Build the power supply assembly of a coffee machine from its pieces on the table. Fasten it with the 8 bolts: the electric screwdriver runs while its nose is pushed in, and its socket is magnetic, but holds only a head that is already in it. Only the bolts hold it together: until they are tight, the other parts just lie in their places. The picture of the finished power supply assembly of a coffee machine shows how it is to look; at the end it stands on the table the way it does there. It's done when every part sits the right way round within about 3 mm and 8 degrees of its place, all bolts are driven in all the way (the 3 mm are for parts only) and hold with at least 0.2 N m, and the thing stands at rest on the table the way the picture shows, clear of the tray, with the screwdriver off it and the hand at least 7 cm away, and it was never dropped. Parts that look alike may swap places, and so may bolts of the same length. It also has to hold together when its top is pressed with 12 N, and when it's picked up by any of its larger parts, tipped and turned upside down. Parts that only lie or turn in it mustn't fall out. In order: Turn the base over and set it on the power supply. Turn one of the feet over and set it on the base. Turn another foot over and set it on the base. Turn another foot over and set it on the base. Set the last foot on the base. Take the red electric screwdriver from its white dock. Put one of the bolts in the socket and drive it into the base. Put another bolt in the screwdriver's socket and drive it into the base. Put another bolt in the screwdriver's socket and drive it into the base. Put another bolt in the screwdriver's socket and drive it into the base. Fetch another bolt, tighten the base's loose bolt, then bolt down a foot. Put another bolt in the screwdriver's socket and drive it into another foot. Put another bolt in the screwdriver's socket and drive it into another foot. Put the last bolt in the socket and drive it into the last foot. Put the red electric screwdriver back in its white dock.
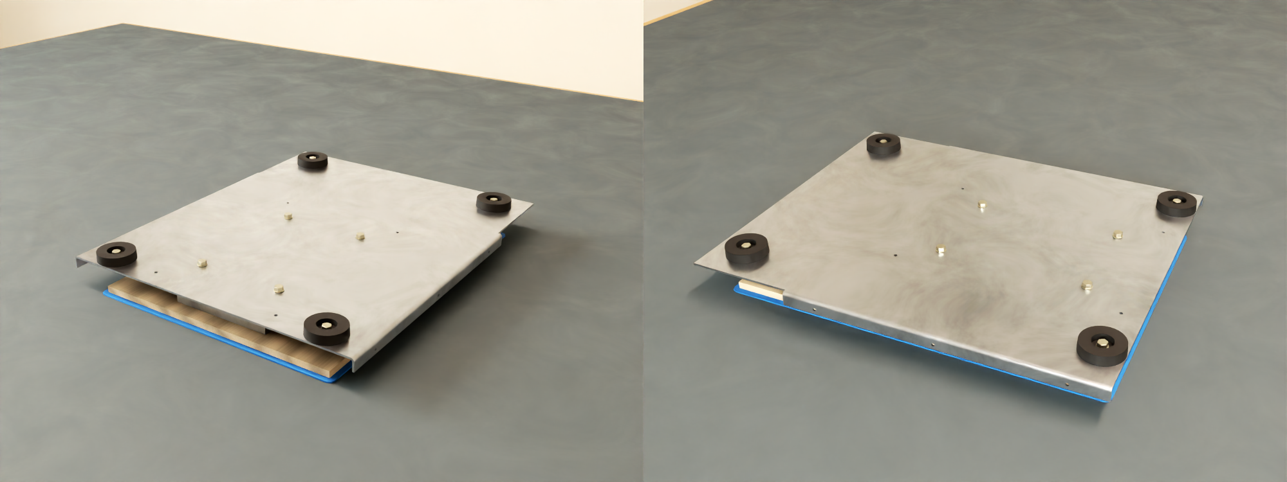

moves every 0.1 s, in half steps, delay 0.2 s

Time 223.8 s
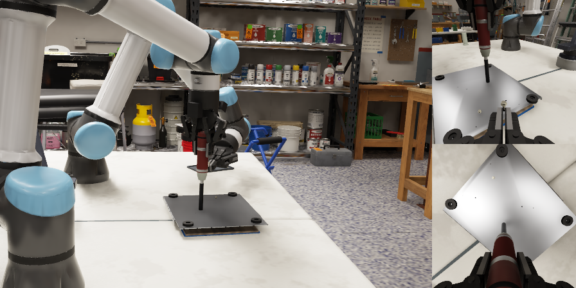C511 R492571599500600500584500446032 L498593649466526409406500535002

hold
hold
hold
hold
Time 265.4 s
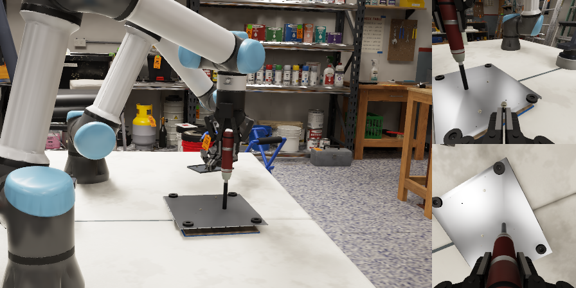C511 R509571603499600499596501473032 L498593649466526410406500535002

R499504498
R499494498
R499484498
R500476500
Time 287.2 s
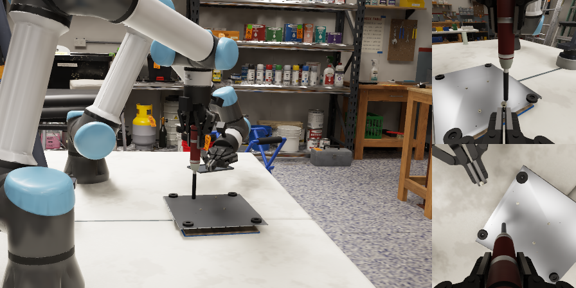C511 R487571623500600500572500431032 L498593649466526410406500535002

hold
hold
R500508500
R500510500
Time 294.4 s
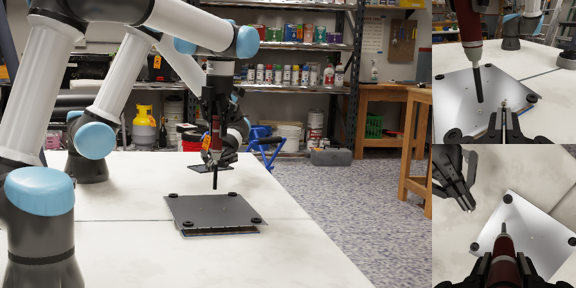C511 R502564627499600500572500430032 L498593649466526410406500535002

hold
hold
hold
hold
hold
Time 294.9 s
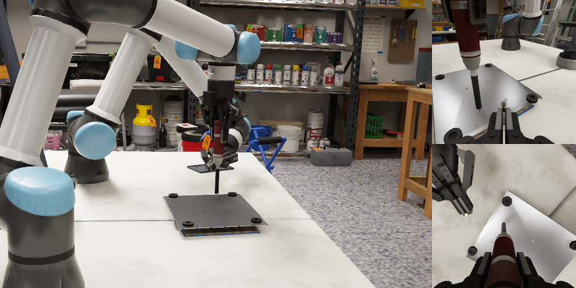C511 R503567627500600500572500431032 L498593649466526410406500535002

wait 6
R499500498
R499504498
R499504498
R499506498
R500504500
R500504500
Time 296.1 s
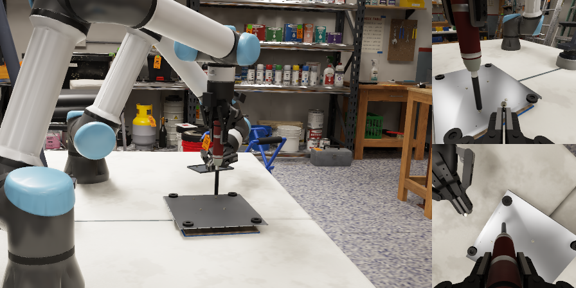C511 R503568627500600500572500430032 L498593649466526410406500535002

R500502500
R502502499
R501500502
R500500503
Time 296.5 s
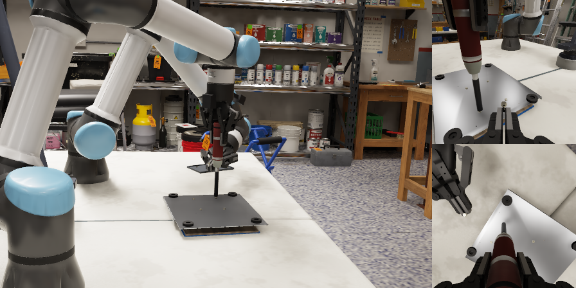C511 R502569627500600500572500430032 L498593649466526410406500535002

hold
R497500500
hold
R497500497
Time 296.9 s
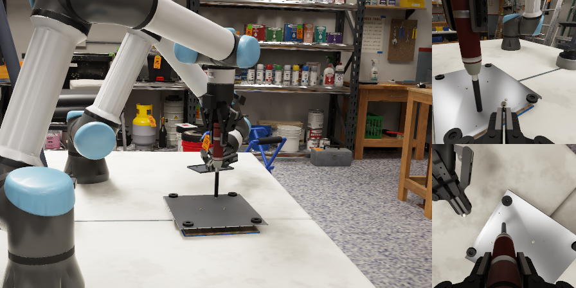C511 R503569627500600500572500431032 L498593649466526410406500535002

R500500497
R503500497
hold
R503500500
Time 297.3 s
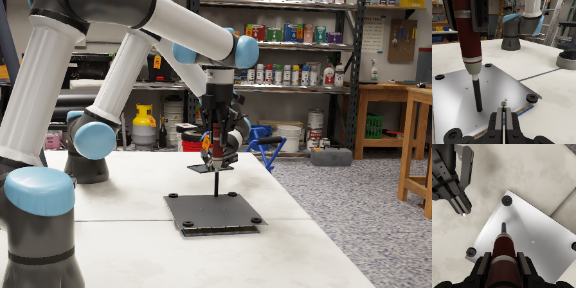C511 R502569627501600500572500431032 L498593649466526410406500535002

R501500502
hold
R498502501
hold
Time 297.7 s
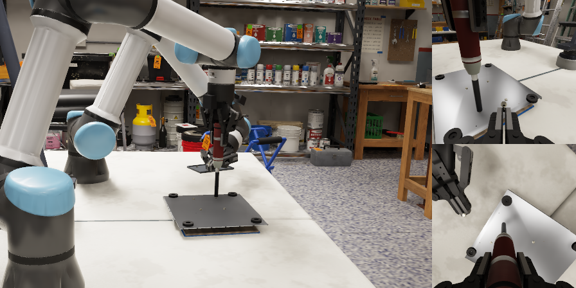C511 R503569627500600500572500430032 L498593649466526410406500535002

hold
hold
hold
hold
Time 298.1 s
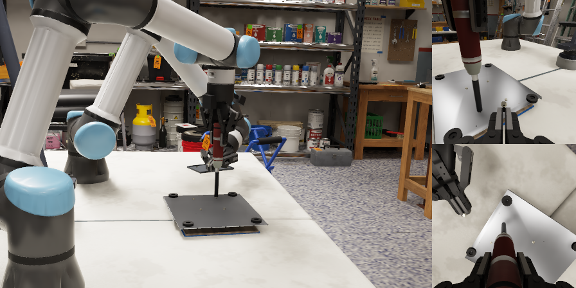C511 R503569627500600500572500431032 L498593649466526410406500535002

hold
hold
hold
hold
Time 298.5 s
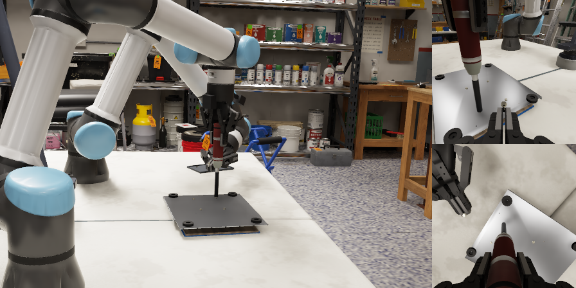C511 R503569627500600500572500431032 L498593649466526410406500535002

R500500500
R500502500
R500504500
R500506500
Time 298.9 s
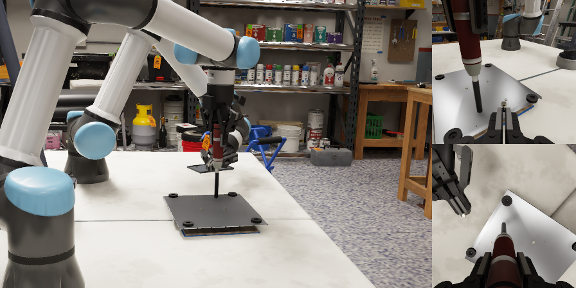C511 R503570627500600500572500430032 L498593649466526410406500535002

R500508500
hold
R499508498
hold
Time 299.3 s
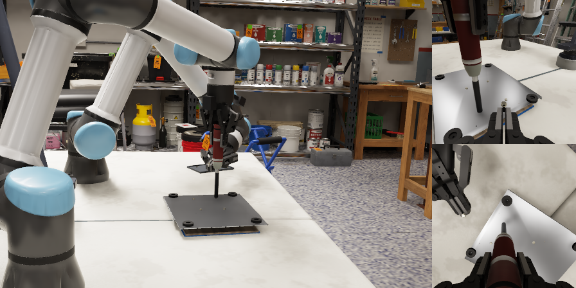C511 R503570627500600500572500431032 L498593649466526410406500535002

hold
R500508500
hold
hold
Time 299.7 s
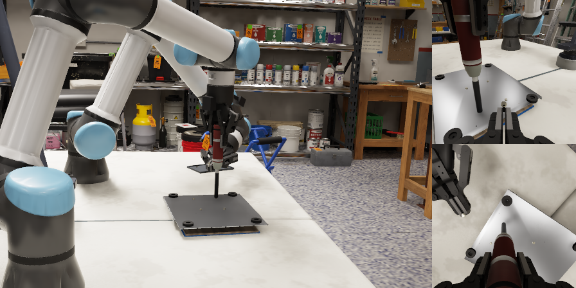C511 R503570627500600500572500431032 L498593649466526410406500535002

hold
hold
hold
hold
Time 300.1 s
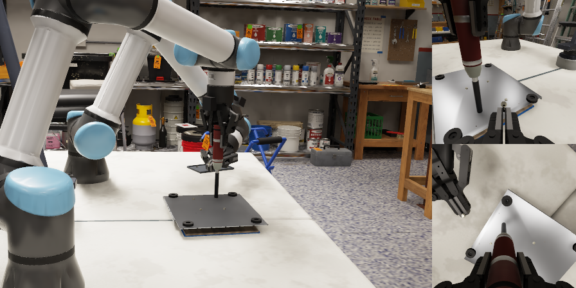C511 R503570627500600500572500431032 L498593649466526410406500535002

hold
R500508500
hold
hold
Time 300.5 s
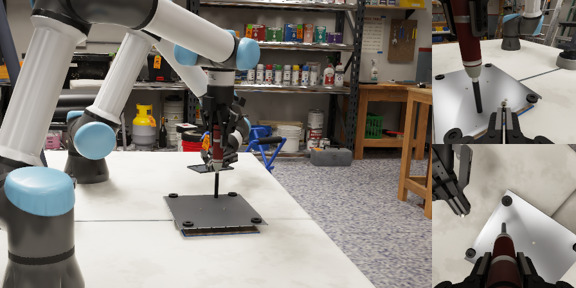C511 R503570627500600500572500431032 L498593649466526410406500535002

hold
hold
hold
R499508498
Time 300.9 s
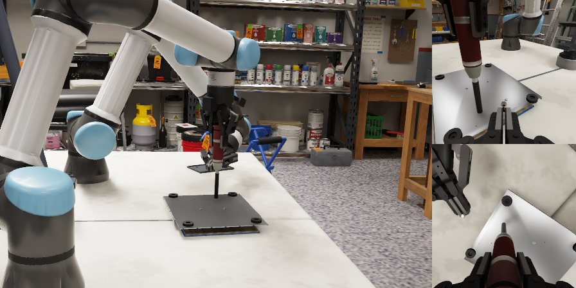C511 R503571627500600500572500431032 L498593649466526410406500535002

hold
hold
hold
hold
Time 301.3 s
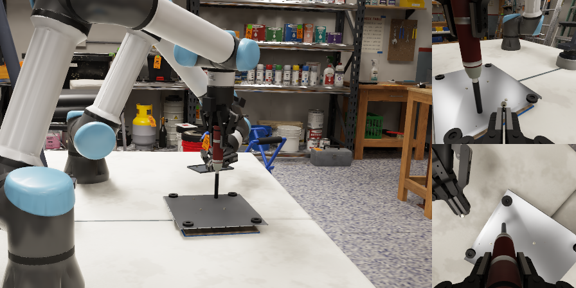C511 R503571627500600500572500431032 L498593649466526410406500535002

R500508500
hold
hold
hold
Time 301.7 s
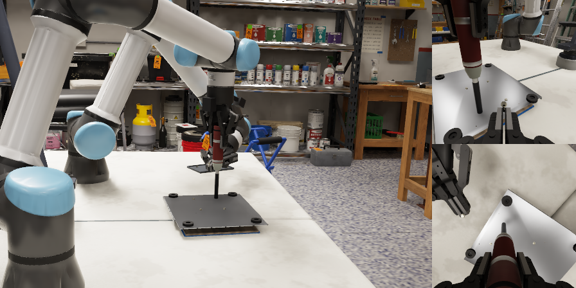C511 R503571627500600500572500431032 L498593649466526410406500535002

R499508498
hold
hold
hold
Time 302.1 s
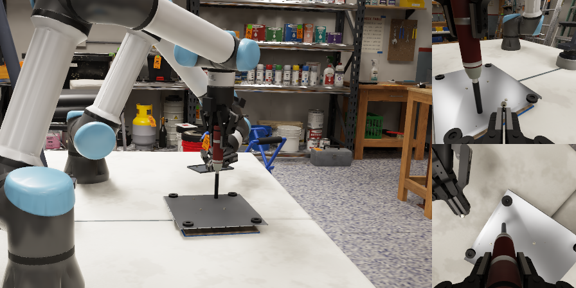C511 R503571627500600500572500431032 L498593649466526410406500535002

hold
hold
hold
hold
R500508500
R500510500
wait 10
R499502498
R500492500
R500482500
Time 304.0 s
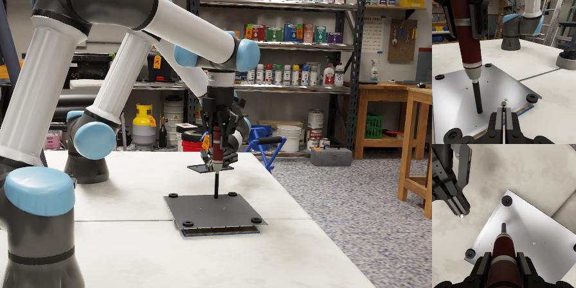C511 R503571627500600500572500431032 L498593649466526410406500535002

R500472500
R493462498500496500500
R483462496498488501500
R471472494500480500500
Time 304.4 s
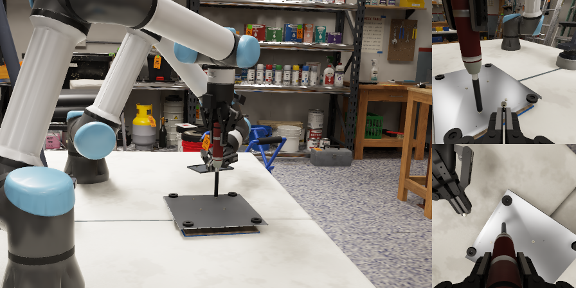C511 R503568627500600500572500431032 L498593649466526410406500535002

R461488491500472500500
R457502490500468500500
R454504489500468500500
R458504491500472500500
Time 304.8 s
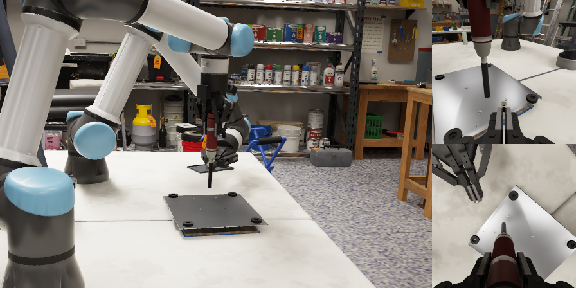C511 R497563625500600500581500442032 L498593649466526410406500535002

R468506493500478500500
R479514494498484501500
R489522496
R497518500
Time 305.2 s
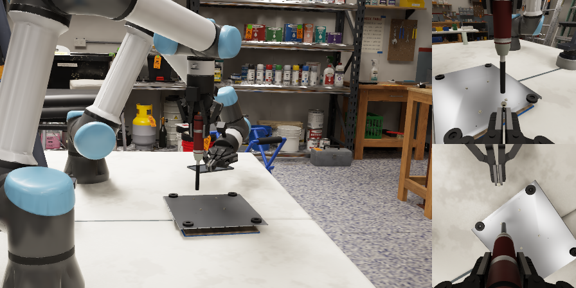C511 R488564623500600500592500460032 L498593649466526410406500535002

R500508500
hold
hold
hold
